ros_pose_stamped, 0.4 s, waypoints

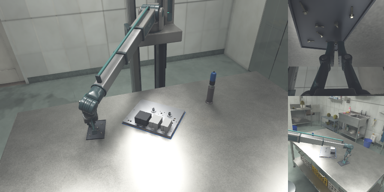R 726 -549 33, -47 -7 -88, 15 -99 0, 6. Base. Camera 1682 -464 831, -80 19 -57, 25 97 -4
pose: {position: {x: 0.7263, y: -0.5487, z: 0.0329}, orientation: {x: 0.967, y: 0.073, z: -0.242, w: 0.020}}
gripper: {position: 0.0065}
base: {forward: 0.0000, left: 0.0000, turn_left: 0.000}

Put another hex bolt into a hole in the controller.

pose: {position: {x: 0.7260, y: -0.5496, z: 0.0295}, orientation: {x: 0.944, y: 0.222, z: -0.236, w: 0.056}}
gripper: {position: 0.0064}
base: {forward: 0.0000, left: 0.0004, turn_left: 0.000}
